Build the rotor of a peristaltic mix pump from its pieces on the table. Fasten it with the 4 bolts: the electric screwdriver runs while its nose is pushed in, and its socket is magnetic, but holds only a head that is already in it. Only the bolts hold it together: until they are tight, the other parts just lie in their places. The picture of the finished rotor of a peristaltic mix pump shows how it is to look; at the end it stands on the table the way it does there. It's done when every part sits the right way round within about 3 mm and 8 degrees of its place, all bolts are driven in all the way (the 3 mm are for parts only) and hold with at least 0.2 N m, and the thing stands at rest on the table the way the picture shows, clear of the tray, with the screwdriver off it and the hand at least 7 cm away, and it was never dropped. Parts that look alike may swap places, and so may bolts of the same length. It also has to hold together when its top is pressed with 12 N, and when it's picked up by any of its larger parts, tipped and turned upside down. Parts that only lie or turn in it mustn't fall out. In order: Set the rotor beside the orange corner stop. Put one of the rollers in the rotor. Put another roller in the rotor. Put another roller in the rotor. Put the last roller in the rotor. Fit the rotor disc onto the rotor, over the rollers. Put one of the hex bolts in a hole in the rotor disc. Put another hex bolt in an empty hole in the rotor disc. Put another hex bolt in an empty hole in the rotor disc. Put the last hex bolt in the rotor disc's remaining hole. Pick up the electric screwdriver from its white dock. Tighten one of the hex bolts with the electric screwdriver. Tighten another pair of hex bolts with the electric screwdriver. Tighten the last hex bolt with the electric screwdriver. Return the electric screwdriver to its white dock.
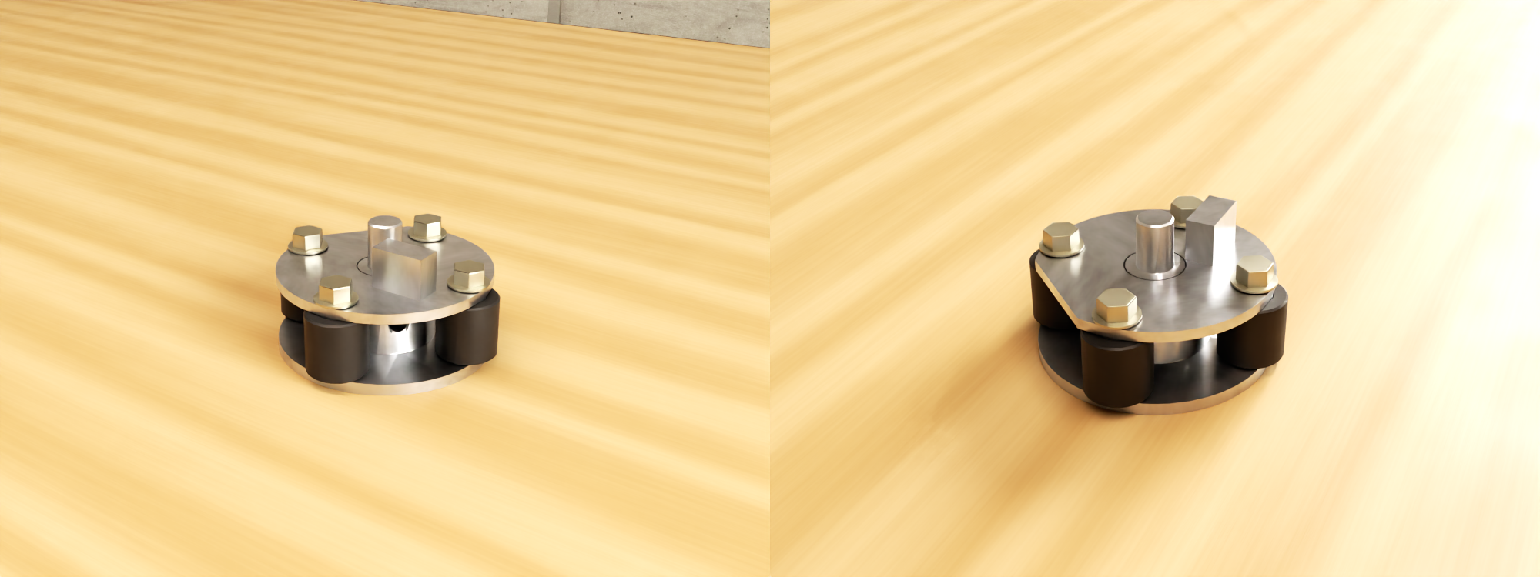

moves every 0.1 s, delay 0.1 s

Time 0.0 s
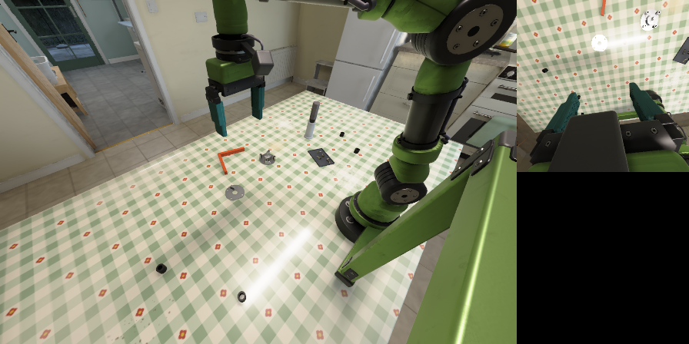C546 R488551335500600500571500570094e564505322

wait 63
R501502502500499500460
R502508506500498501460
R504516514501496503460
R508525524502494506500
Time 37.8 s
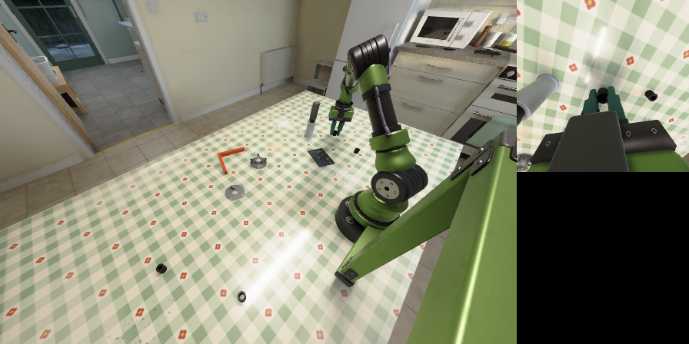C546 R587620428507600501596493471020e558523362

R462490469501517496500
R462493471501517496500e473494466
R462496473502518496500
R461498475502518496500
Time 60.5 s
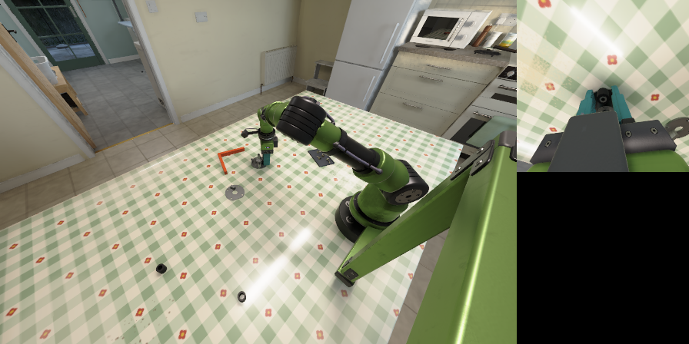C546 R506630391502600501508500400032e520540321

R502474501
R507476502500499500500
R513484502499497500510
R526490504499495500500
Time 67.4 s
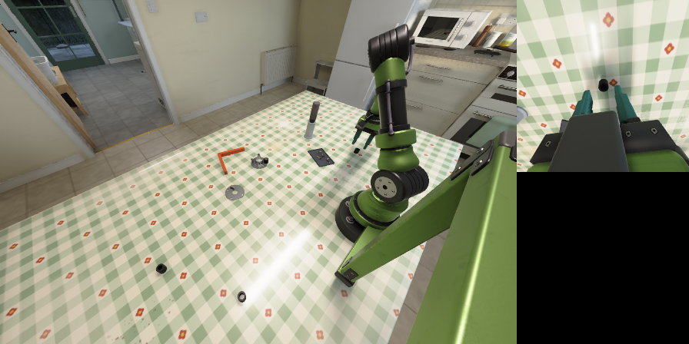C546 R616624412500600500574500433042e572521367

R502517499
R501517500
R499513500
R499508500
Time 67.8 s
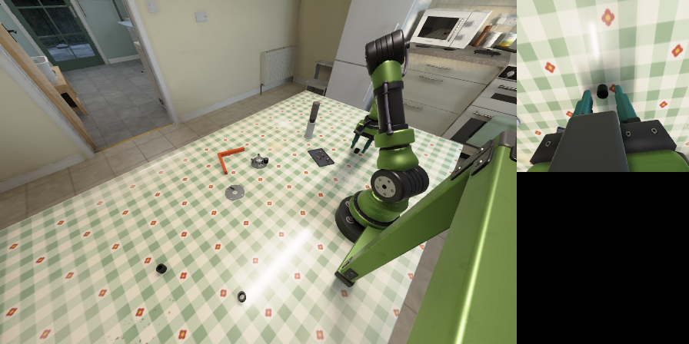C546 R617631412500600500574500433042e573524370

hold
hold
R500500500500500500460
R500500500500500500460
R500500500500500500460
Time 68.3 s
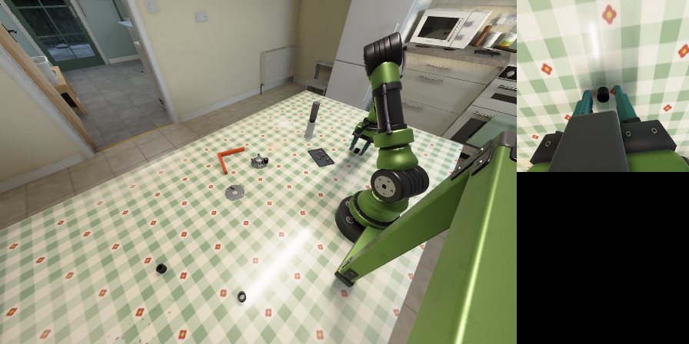C546 R616632412500600500574500433042e573525371

hold
R500500500500500500464
hold
hold
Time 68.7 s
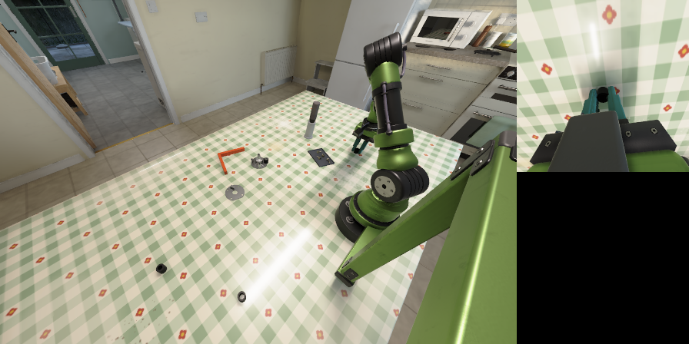C546 R616632412500600500574500433020e573525371

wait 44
R500497500
R500490500
R498485499
R494484499500499500500
R485484499501497500500
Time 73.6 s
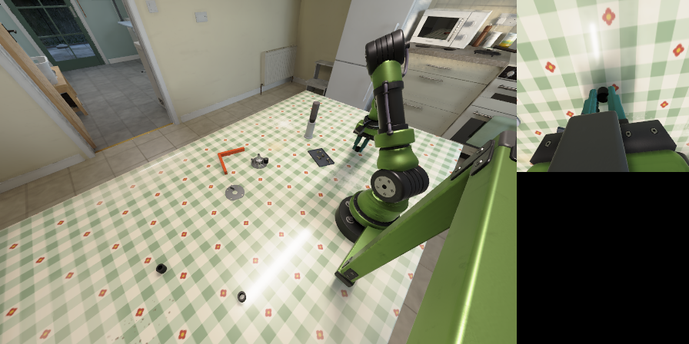C546 R616627411500600500574500433020e572522367

R472487497502494500500
R461489495503492500500e482486474
R454490493503491500500
R450490493504491500500
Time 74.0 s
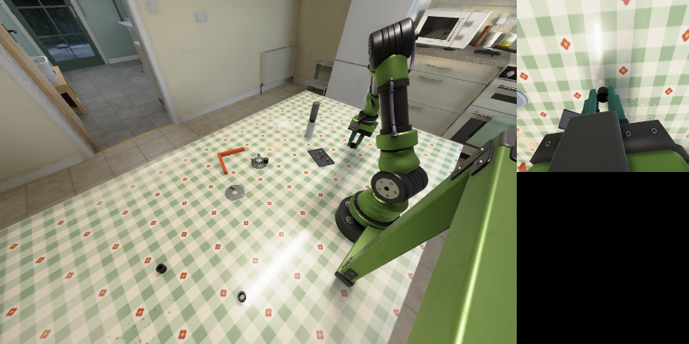C546 R602622410500600504580503441020e565515356

R449490494504490500500
R449491495504490499500
R448493496504490499500
R448495496504490500500
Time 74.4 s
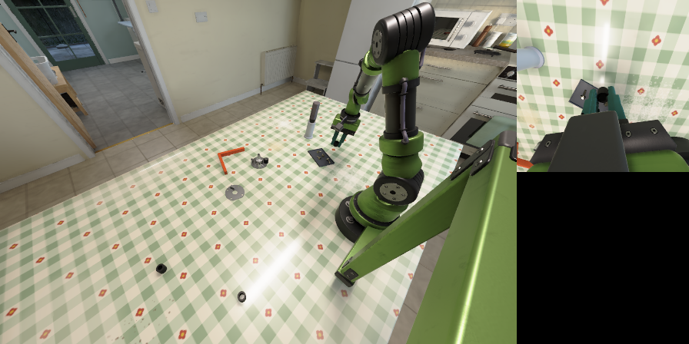C546 R580618406500599510588505453020e561510342

R448495495504490500500
R447494494504490499500
R447494495504490499500
R446495496504489499500
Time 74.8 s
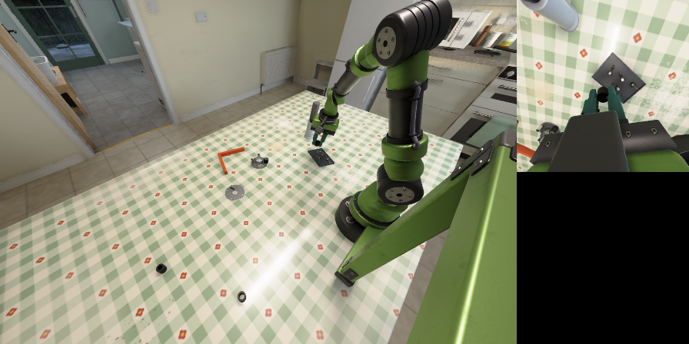C546 R557615404499599516594506468020e557509333

R447498496504489498500
R447500496504490498500e477509487
R446502496504490499500
R446504495504490499500
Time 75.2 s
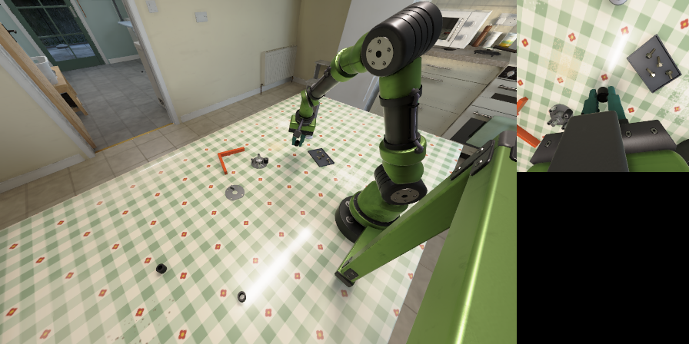C546 R534615401499598522599505483020e548513327

R447504494505490498500
R449504494505490498500
R452505495504491498500
R457506497503492498500
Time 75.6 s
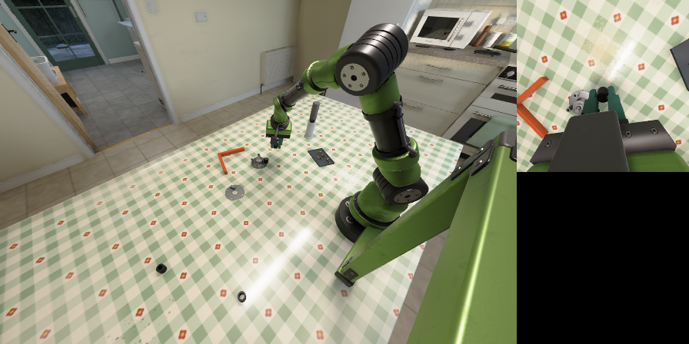C546 R511616399498596529600502499020e538519323

R466505497503494499500
R477505498502496499500
R488511499501497499500
R496515500
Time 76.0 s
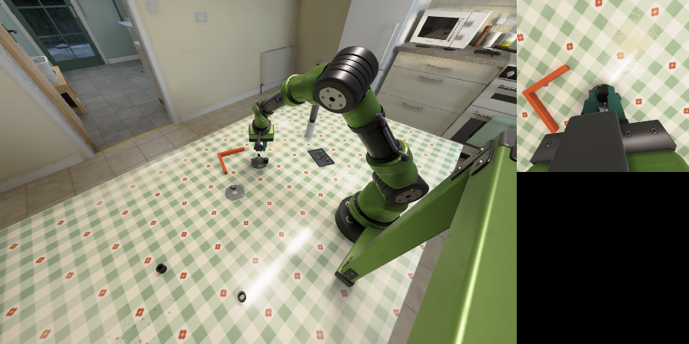C546 R498619397498595532600500507020e532524322

R500513500
R500508499
R501504500
hold
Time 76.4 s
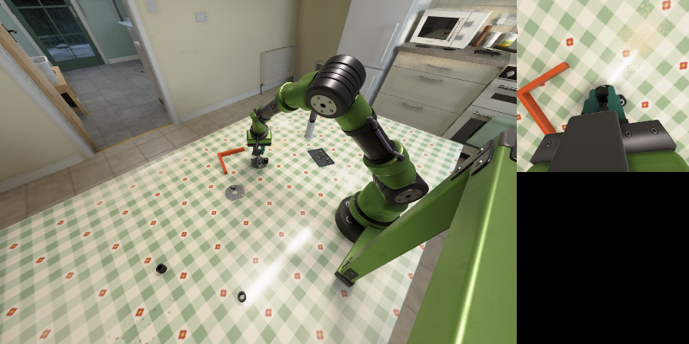C546 R498624397498595532600499507020e530526323

hold
hold
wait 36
R499502500
R499503500
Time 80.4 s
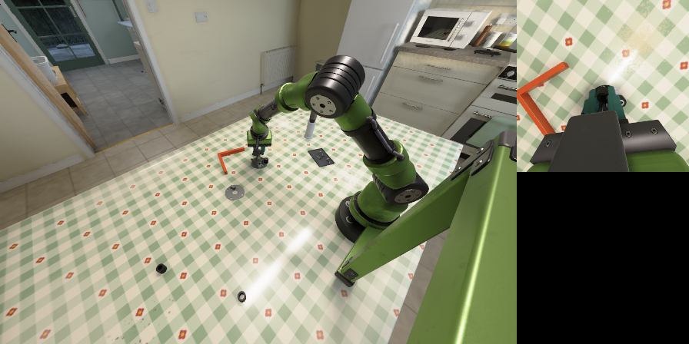C546 R498625397498595532600499507020e530526323

R499504500
R499503500
R500502500
R500501501
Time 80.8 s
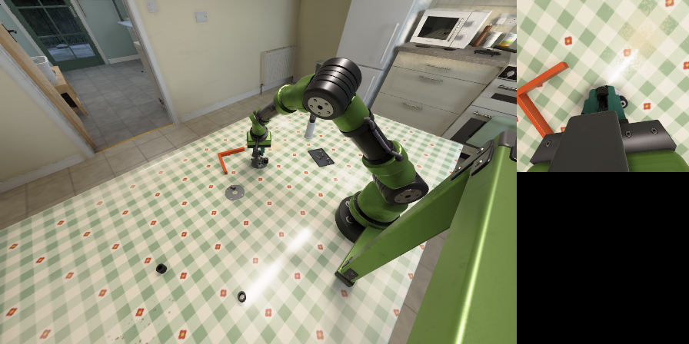C546 R497626397498595532600499507020e530527323

R500501502
R499501502
R500501502
R500501502499500501500
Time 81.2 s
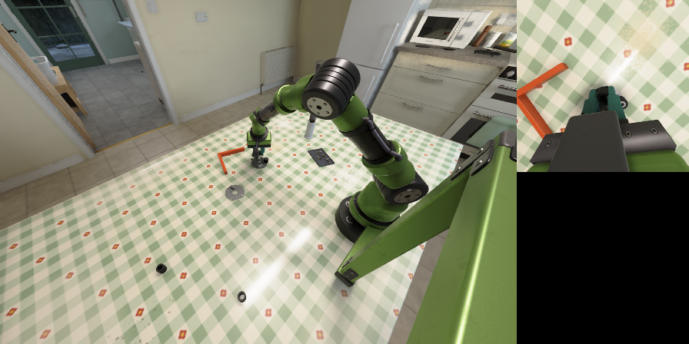C546 R497626398498595532600499507020e529527324

R501501502494500500500
R501501502489500499500
R500502502487500499500
R500502501486500500500
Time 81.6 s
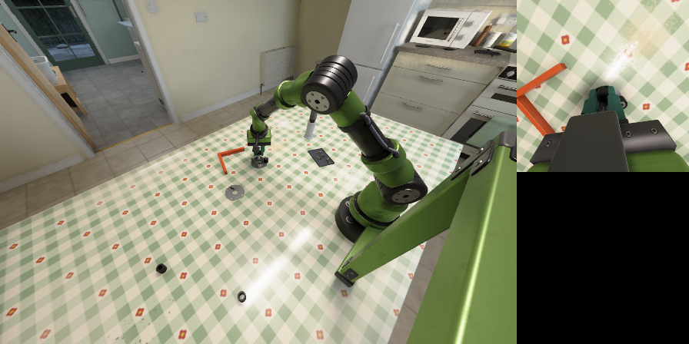C546 R497627399499598518600500507020e530528331

R500502501485500500500
R500503500486500499500
R500504500492500499500
R500506499
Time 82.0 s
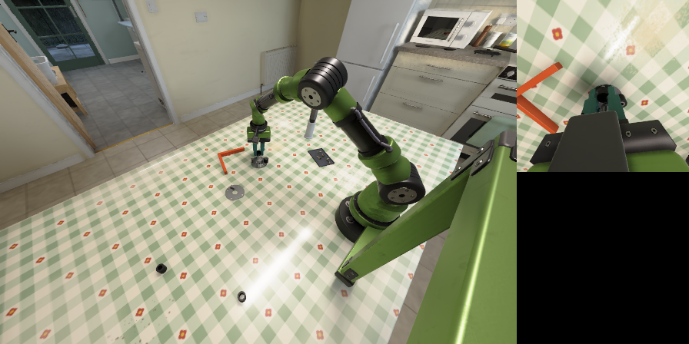C546 R497628399500600500600500508020e530531340

R501506499
R501506499
R500506500
R500505500
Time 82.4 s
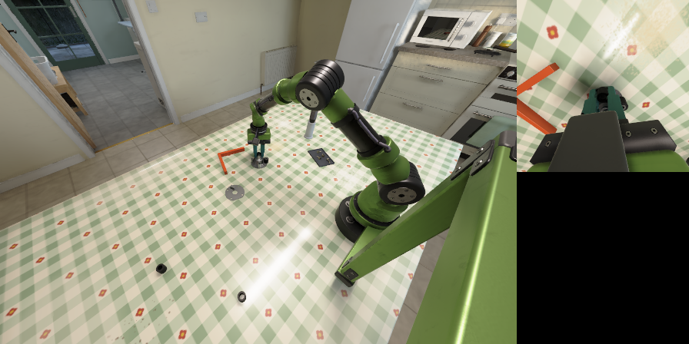C546 R498630399500600500600500507020e529532341

R500503500
R500502500
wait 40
R500501500500500500515
R500501500500500500512
hold
hold
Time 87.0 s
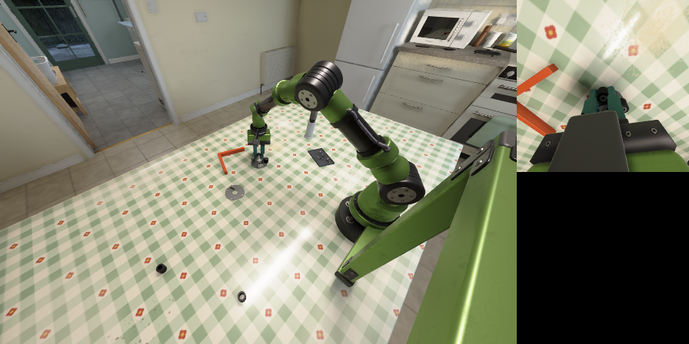C546 R498631399500600500600500507020e529532341

hold
hold
R500500500
R500495500
R499487500
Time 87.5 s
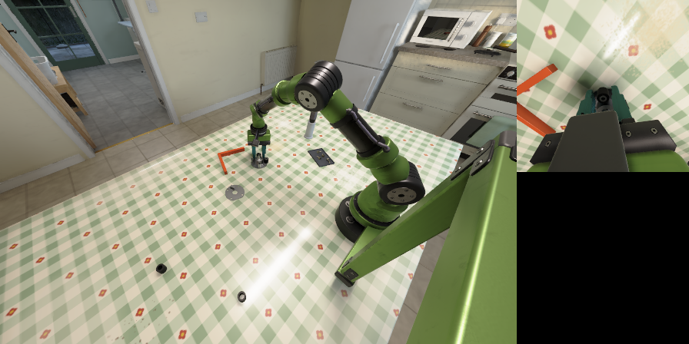C546 R498631399500600500600500507032e529532341

R499478499
R500473498500499500500e506489491
R500477492500497500500
R499485484500494500510
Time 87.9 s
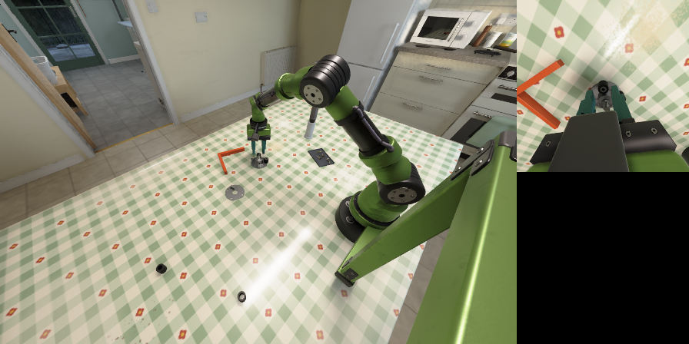C546 R497622398500600500600500508032e532527337

R498491472500490500500
R497494460500486500500
R496494453500483500500
R496493450499482500500
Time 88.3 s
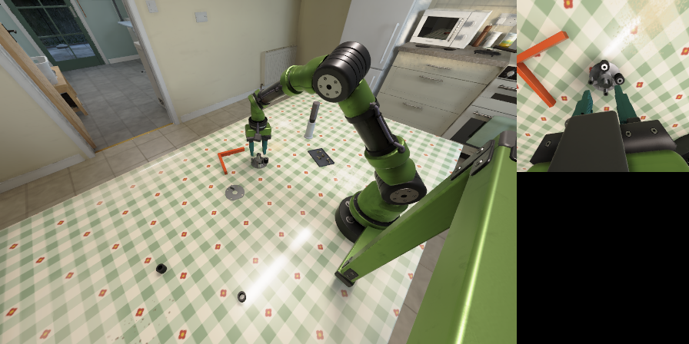C546 R497618384500600500597500525042e538520328

R496493449499482499500
R496494450500482499500
R496495451500482500500
R497497451499483500500
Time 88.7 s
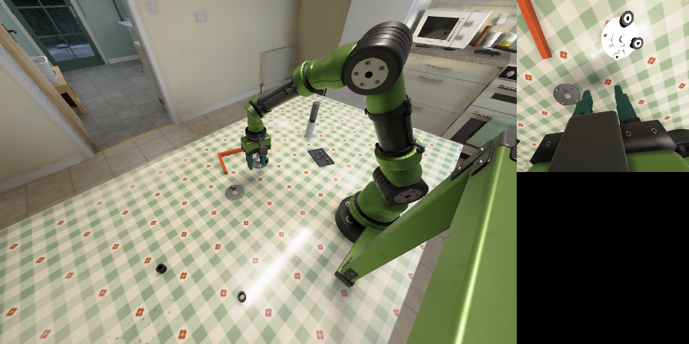C546 R495615362500600500586500551042e546513319

R497498450500483500500e517491489
R496498448500482500500e517491494
R496497447499482500500e515493498
R496497449499482500500e511495498
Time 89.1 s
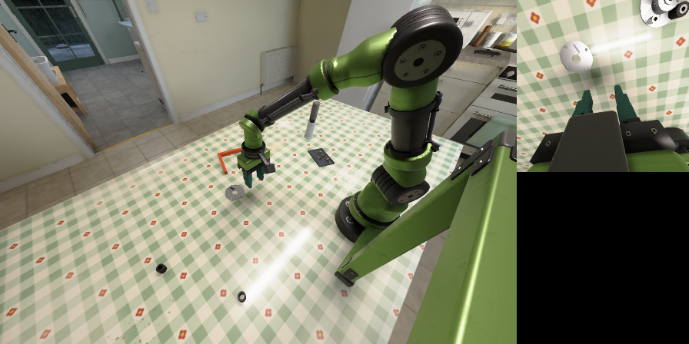C546 R494614339500600500569500572042e553509316

R496499450500483500500e506497498
R496501451500483500500
R496502452500482500500e499501496
R495502451500482500500
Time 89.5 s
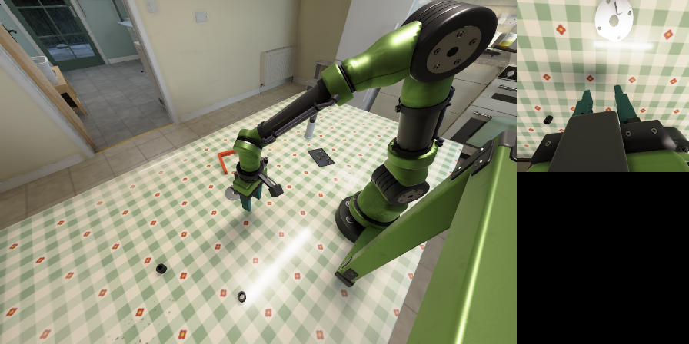C546 R493614318500600500548500588042e555509314

R496502451499483500500e493503497
R497502450499482499500
R496504451500482500500e488506495
R496507450500482500500e484509495
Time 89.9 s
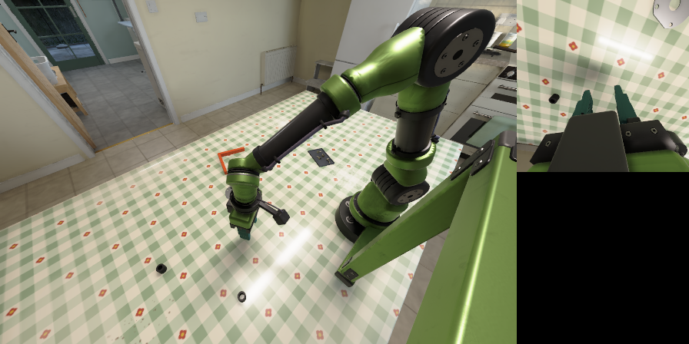C546 R492614296500600500522500597042e551511312

R494507451500483500500e481511495
R494507451499483500500e479513494
R494507457499485500500e480514494
R494506464500487500500e481514494
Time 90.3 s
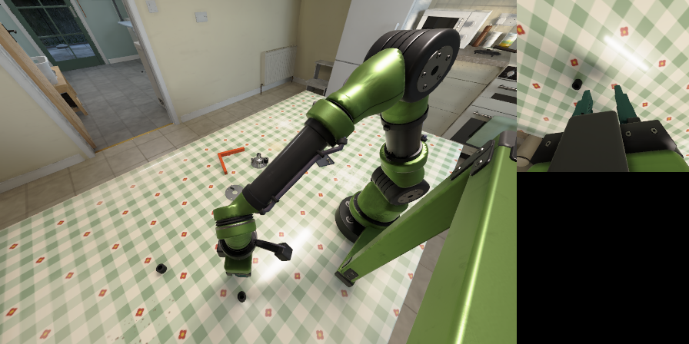C546 R490618275501600500496500600042e542516309

R495507473500490500500e484513497
R497510482499494501500
R499511492499497501500
R500511498
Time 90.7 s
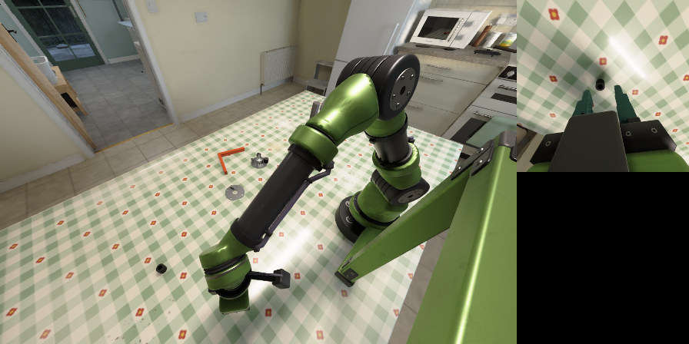C546 R489621264500600500484500599042e537521307

R500507501
hold
hold
R500500500
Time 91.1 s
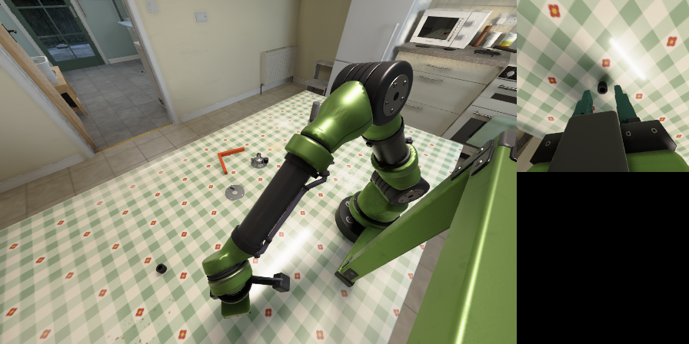C546 R489624264500600500483500599042e536521307

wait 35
R500502500
R501507499
R502513499
R501517499e489510503
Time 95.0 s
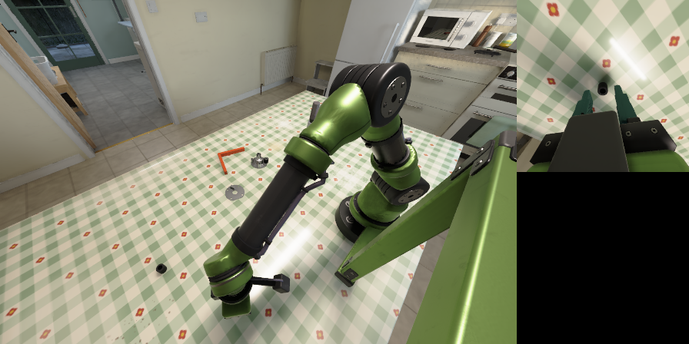C546 R489627264500600500483500599042e535522306

R500517499
R500512500
R500506500
hold
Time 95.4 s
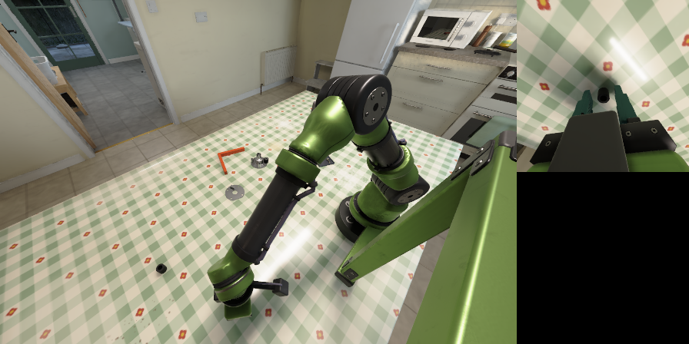C546 R489632264500600500483500599042e532525307

hold
R501500500500500499460
R501500500500500499460
R500500500500500500460
